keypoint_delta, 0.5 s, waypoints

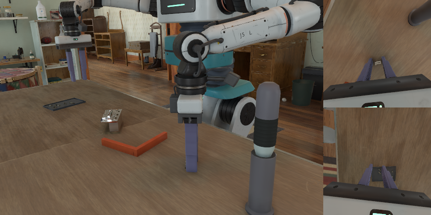R -344 202 1080, 0 100 0, -81 0 -59, 35. L 56 310 555, 0 100 0, -15 0 -99, 35. Base. Camera 323, -1 30 95, 100 5 0

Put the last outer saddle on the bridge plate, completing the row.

R500500500 L500500500505501534494501465 B500500500
